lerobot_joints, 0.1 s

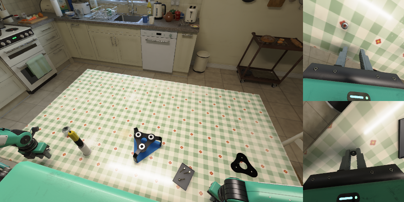R joints 59 55 -120 124 -143 59 -61, 291 -246 29, -1 2 -100, 50 86 1, 15. L joints 9 94 -69 92 94 -30 13, 266 676 47, 0 -1 -100, 26 -96 1, 32. Torso joints 768. Head 14 46. Camera 132 21 800, 67 17 -72, 24 -97 0
{"right_j1.pos": 59.0, "right_j2.pos": 54.7, "right_j3.pos": -120.4, "right_j4.pos": 124.0, "right_j5.pos": -142.5, "right_j6.pos": 59.4, "right_j7.pos": -60.5, "right_grip.pos": 14, "left_j1.pos": 9.0, "left_j2.pos": 93.5, "left_j3.pos": -68.5, "left_j4.pos": 92.3, "left_j5.pos": 93.7, "left_j6.pos": -30.4, "left_j7.pos": 12.7, "left_grip.pos": 29, "t1.pos": 768.4, "pan.pos": 14.0, "tilt.pos": 46.0}

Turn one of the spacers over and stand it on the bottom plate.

{"right_j1.pos": 61.3, "right_j2.pos": 56.2, "right_j3.pos": -118.7, "right_j4.pos": 125.0, "right_j5.pos": -136.5, "right_j6.pos": 55.3, "right_j7.pos": -63.7, "right_grip.pos": 0, "left_j1.pos": 9.8, "left_j2.pos": 97.0, "left_j3.pos": -68.0, "left_j4.pos": 95.9, "left_j5.pos": 98.9, "left_j6.pos": -31.2, "left_j7.pos": 11.5, "left_grip.pos": 19, "t1.pos": 768.5, "pan.pos": 14.0, "tilt.pos": 46.0}
